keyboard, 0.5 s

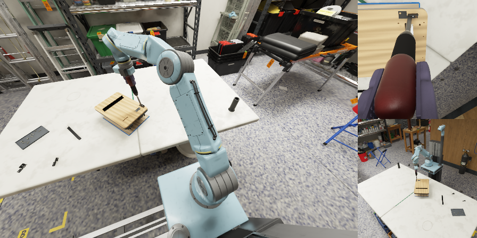R -250 386 564, 8 100 -4, 93 -9 -35, 34. Base. Camera 673, 0 78 62, 100 0 0

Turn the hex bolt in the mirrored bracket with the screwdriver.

> x9
